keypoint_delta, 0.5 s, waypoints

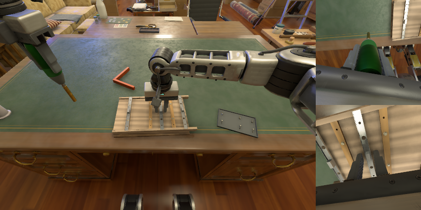R 12 408 322, 0 100 0, -100 0 -5, 24. L -287 197 300, 0 100 0, 95 0 -31, 38. Base. Head 0 50. Camera 459, 0 77 64, 100 0 0

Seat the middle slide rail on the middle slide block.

R500499500476499499523499501 L500499500465499511536499488
